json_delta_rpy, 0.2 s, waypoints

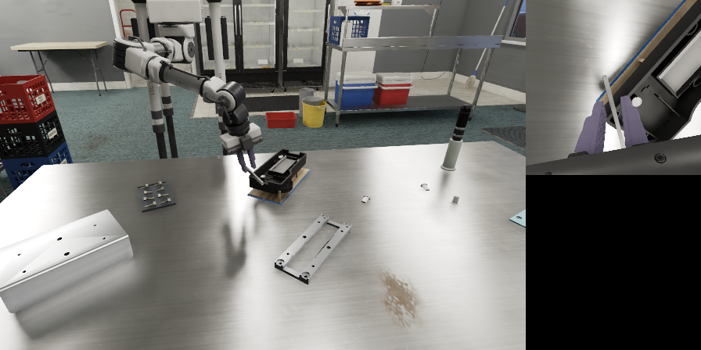R 765 231 87, -8 20 -98, -34 92 21, 19. Base. Camera 1630 177 520, -88 10 -47, 12 99 -1

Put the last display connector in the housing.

{"arm": {"position": {"x": 13.2, "y": 8.1, "z": -0.8}, "rotation": {"roll": -9.1, "pitch": -3.5, "yaw": 0.3}}, "base": {"forward": -0.1, "left": 0.0, "turn_left": 0.0}}
